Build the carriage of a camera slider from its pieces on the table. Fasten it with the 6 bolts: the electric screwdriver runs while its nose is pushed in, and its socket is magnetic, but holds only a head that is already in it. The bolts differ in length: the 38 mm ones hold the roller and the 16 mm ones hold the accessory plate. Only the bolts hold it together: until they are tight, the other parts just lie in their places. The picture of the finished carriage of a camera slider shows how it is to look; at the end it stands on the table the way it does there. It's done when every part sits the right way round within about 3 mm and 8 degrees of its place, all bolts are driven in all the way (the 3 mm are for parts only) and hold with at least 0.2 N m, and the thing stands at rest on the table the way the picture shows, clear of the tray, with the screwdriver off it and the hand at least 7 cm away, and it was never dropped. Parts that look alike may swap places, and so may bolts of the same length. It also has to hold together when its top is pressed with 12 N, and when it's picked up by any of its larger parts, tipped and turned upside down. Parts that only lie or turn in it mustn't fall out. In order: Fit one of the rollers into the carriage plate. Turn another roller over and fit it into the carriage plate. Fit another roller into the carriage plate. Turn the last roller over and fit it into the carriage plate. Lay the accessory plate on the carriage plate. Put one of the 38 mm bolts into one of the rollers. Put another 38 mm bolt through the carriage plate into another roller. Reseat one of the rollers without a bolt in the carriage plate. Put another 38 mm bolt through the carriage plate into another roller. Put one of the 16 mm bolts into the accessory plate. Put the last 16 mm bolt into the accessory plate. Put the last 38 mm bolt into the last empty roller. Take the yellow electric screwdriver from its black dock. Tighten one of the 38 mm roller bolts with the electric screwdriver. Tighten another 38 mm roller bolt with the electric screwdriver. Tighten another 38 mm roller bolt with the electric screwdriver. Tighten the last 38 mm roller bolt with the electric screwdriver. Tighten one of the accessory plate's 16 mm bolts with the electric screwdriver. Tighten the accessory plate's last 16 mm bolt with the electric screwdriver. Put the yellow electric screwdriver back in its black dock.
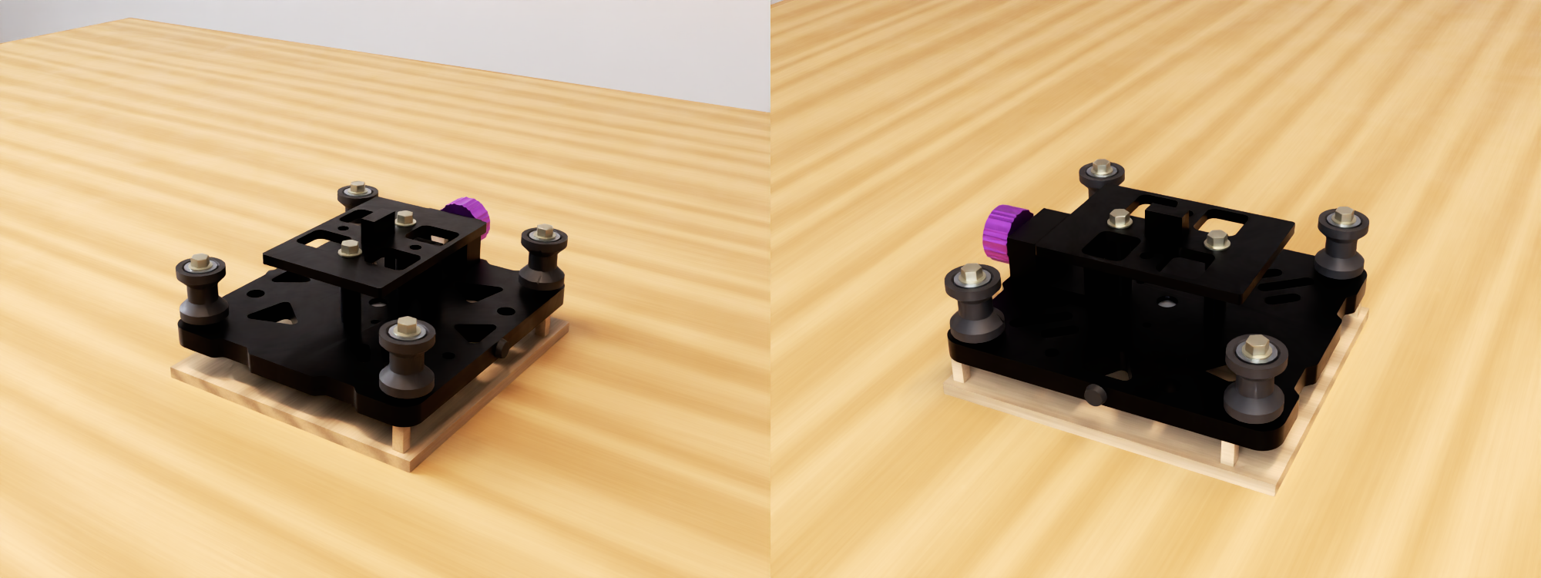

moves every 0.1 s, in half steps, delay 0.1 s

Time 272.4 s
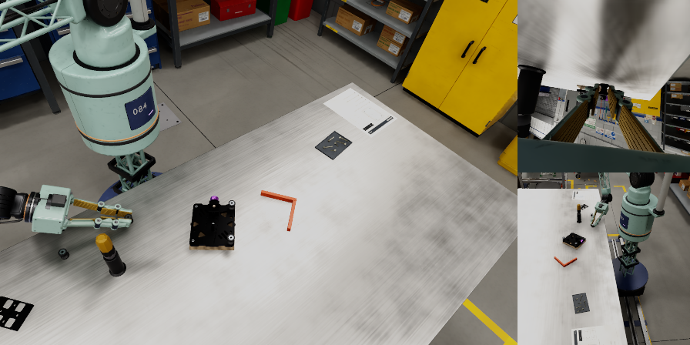C550 R414742399592536517481500598023e316601350

R500482500
hold
hold
R500500500
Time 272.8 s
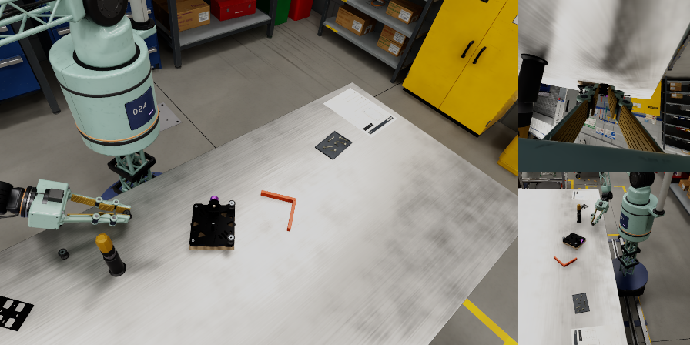C550 R414738399592536517481500598023e316596350

hold
hold
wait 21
R500496500
R500486500
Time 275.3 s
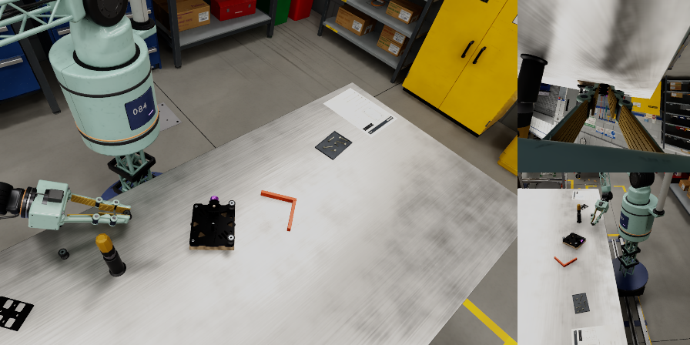C550 R414738399592535517481500598023e316596350

R508476497
R534472488499500503500
R565476478500500504500
R584480473500506504500
